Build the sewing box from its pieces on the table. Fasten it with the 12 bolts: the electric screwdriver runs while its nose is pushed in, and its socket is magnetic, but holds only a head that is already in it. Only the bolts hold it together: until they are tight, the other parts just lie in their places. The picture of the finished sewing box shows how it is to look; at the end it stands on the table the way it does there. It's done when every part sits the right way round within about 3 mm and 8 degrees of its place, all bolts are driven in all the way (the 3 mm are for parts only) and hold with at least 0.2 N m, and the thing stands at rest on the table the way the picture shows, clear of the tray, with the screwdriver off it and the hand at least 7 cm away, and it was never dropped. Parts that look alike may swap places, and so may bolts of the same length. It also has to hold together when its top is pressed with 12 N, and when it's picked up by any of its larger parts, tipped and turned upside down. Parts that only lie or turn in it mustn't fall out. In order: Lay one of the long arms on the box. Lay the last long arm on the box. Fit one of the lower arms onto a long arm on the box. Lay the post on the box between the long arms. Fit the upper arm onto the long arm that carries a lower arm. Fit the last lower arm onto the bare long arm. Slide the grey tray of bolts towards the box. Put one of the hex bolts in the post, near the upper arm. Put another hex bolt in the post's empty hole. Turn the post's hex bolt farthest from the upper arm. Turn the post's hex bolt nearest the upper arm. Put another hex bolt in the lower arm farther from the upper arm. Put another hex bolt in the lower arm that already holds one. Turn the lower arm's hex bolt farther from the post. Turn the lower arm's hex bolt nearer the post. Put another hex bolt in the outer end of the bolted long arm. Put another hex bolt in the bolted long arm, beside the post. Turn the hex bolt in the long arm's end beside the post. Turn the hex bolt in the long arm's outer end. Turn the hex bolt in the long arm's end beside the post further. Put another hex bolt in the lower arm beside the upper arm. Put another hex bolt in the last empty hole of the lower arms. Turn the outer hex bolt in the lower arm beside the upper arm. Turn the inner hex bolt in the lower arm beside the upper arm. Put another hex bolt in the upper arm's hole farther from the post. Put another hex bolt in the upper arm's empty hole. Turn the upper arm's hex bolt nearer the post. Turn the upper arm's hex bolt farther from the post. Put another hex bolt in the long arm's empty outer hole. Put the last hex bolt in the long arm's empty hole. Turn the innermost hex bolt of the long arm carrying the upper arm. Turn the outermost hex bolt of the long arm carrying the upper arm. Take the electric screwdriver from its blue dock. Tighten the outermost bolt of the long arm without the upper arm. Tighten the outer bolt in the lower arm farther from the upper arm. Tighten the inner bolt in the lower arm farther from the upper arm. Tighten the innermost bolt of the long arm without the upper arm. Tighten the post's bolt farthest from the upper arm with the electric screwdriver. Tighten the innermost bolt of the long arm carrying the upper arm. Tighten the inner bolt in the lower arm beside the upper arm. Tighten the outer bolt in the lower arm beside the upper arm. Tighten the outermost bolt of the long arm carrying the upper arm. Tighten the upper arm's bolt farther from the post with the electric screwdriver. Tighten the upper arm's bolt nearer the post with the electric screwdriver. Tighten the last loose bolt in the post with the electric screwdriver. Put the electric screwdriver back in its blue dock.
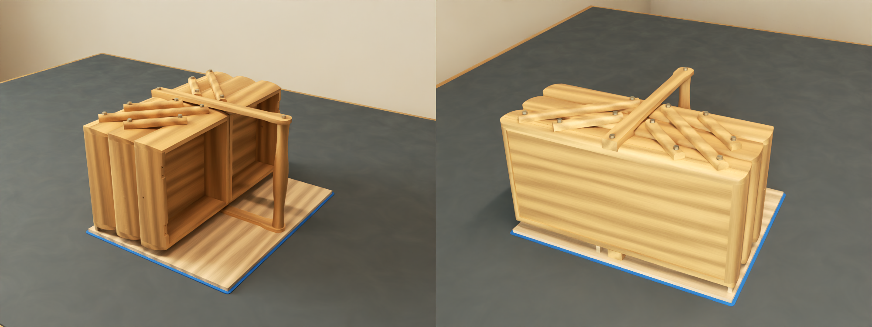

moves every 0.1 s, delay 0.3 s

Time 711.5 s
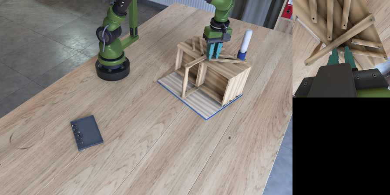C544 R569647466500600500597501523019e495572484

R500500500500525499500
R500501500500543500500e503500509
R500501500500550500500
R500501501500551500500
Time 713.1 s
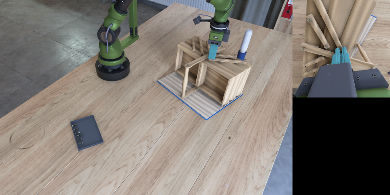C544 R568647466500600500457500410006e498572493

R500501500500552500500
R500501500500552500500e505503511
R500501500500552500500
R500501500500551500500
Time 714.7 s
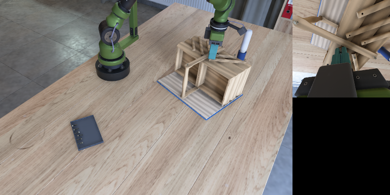C544 R568647466500600500532500595006e505576508

R500499500500474500500
R500499499500457500500
R501499499500450500500
R500499500500448500500
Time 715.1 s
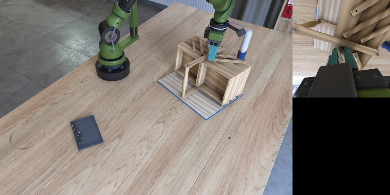C544 R568648466500600500536500593020e505576509

R500499500500448500500
R500500500499448500500
R500500500499449500500
R500500500500449500500
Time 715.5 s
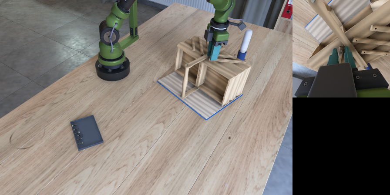C544 R568647466500600500469500595020e502574504

R500500500500448501500
R500500500500448501500
R500500500500449500500
R500500500500449500500
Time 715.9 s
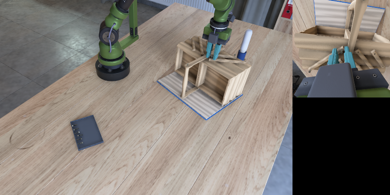C544 R568647466500600500412500547020e500573500

R500500500500448500500
R500500500500448500500e499500496
R500500500500448501500
R500500500500448501500
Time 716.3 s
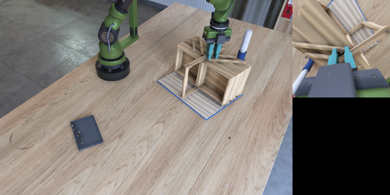C544 R568647466500600500404500473020e499572496

R500500499500449500500
R500500500500449500500
R500500500500448500500
R500500500500448500500
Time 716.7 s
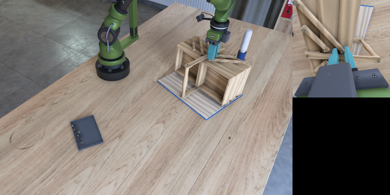C544 R568647466500600500450500414020e498572494

R500500500500448500500
R500500501500449500500
R500500500500449500500
R500500500499448500500
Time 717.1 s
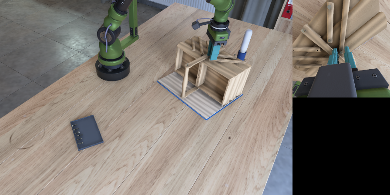C544 R569647466500600500523500403020e497571490

R500500500499448500500
R500500500500448500500
R500500500500449501500
R500500500500455500500
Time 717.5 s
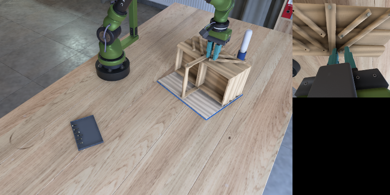C544 R569647466500600500584500446020e496571488

R500500500500474500500
R500500499500491500500
hold
R500500500
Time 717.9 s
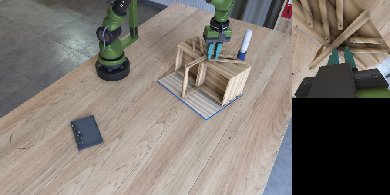C544 R569647466500600500599500515020e495572485

hold
hold
hold
hold
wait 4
